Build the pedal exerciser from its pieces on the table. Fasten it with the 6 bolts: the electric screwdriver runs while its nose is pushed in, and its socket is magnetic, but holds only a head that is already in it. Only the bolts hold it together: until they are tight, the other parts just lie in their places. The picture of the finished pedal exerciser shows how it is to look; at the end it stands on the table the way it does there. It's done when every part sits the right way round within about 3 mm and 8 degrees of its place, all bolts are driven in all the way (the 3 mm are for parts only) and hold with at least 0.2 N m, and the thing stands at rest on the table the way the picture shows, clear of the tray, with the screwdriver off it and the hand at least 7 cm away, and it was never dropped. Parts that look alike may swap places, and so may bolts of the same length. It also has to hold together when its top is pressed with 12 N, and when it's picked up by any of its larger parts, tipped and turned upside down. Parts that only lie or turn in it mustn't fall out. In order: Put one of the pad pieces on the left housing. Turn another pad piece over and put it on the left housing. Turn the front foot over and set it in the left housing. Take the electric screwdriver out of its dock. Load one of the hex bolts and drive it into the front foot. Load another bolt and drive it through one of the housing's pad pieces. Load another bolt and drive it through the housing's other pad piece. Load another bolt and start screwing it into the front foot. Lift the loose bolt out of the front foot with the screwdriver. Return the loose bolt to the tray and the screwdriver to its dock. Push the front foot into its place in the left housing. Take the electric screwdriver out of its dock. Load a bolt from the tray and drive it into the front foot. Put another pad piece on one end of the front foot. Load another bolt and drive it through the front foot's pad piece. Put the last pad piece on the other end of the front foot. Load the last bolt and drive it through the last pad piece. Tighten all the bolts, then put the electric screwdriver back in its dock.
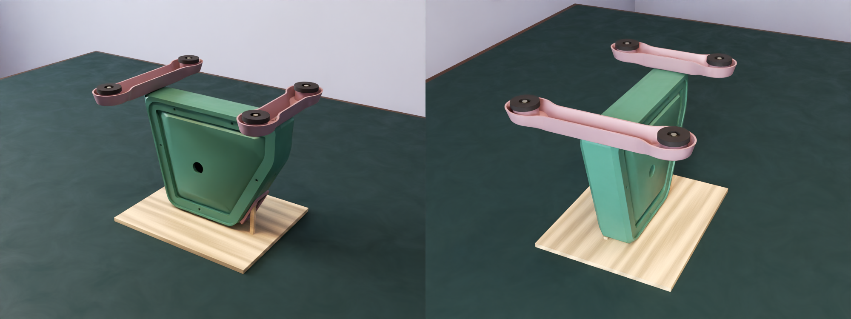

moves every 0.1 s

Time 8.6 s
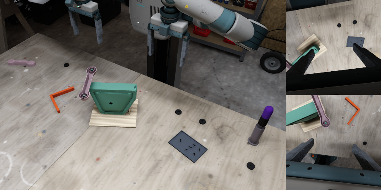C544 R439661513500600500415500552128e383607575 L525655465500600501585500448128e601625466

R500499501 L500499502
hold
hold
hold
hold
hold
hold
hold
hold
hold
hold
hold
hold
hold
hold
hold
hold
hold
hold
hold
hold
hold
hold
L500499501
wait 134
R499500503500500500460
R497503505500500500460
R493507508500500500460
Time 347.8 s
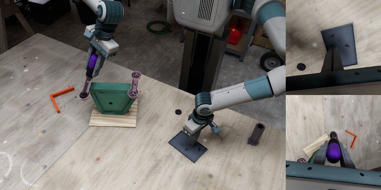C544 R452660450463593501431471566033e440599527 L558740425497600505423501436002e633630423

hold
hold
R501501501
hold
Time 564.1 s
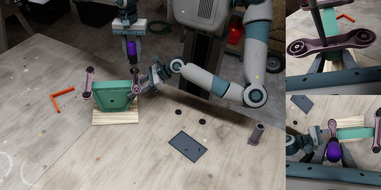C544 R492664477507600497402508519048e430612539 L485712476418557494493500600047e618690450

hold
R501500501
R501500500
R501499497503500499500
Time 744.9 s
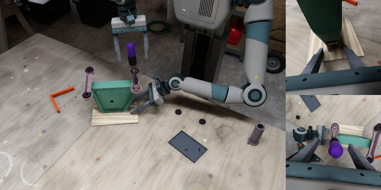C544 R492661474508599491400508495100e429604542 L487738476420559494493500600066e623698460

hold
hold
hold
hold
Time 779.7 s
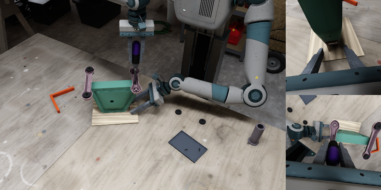C544 R494663474496600501400496492033e436601533 L487738476419559494493500600066e623698460

hold
hold
hold
hold
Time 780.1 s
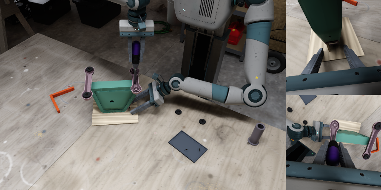C544 R494663474496600501400496492033e435601533 L487738476419559494493500600066e623698460

hold
hold
hold
hold
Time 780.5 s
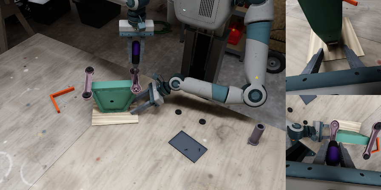C544 R494663474496600501400497492033e435602533 L487738476419559494493500600066e623698460

hold
hold
hold
hold
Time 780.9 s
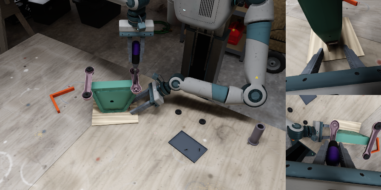C544 R494663474496600501400497492033e435602533 L487738476419559494493500600066e623698460

hold
hold
hold
hold
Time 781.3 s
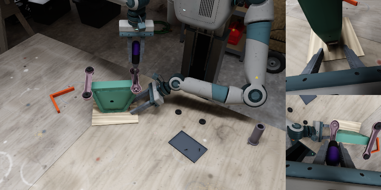C544 R494663474497600501400497492033e435602533 L487738476419559494493500600066e623698460

hold
hold
hold
hold
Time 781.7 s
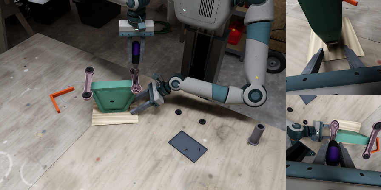C544 R494663474496600501400496492033e435602533 L487738476419559494493500600066e623698460

hold
hold
hold
hold
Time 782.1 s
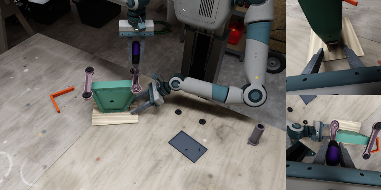C544 R494663474496600501400497492033e435602533 L487738476419559494493500600066e623698460

hold
hold
hold
hold
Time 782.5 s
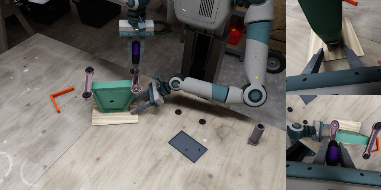C544 R494663474496600501400496492033e435601533 L487738476419559494493500600066e623698460

hold
hold
hold
hold
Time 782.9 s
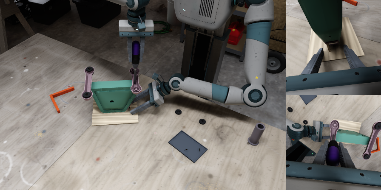C544 R494663474497600501400497492033e435602533 L487738476419559494493500600066e623698460

hold
hold
hold
hold
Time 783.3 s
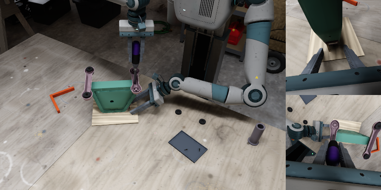C544 R494663474496600501400496492033e436601532 L487738476419559494493500600066e623698460

hold
hold
hold
hold
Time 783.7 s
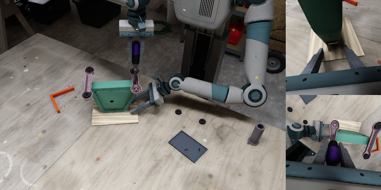C544 R494663474496600501400496492033e435601533 L487738476419559494493500600066e623698460

hold
hold
hold
R499503502498500496529
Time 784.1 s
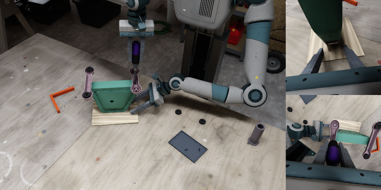C544 R494663475496600501400496492033e436601532 L487738476419559494493500600066e623698460

hold
hold
R498501500
hold
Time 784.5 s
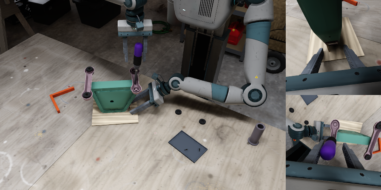C544 R494664475499600500400499492062e434603534 L487738476420559494493500600066e623698460

R502499499
R505498500
R507498501499500503500
R507498502498500508500e509487489
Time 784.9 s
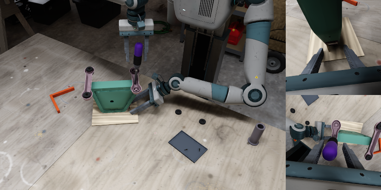C544 R496663475498600499400498492062e434602534 L487738476420559494493500600066e623698460

R505499502498499508500
R503499501498500506500
hold
R499500500500500501500
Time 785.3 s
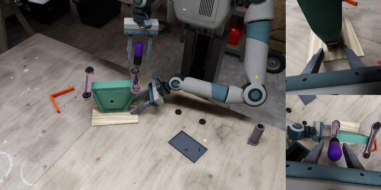C544 R497663476492600497401492492062e437599531 L487738476419559494493500600066e623698460

hold
hold
hold
hold
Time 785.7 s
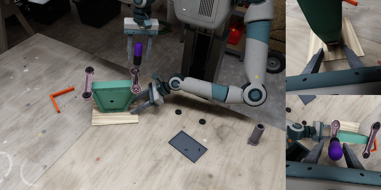C544 R497663476492600497401491492062e437599531 L487738476419559494493500600066e623698460

hold
hold
hold
hold
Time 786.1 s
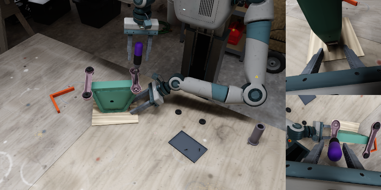C544 R497663476492600497401491492062e437599531 L487738476419559494493500600066e623698460

hold
hold
hold
hold
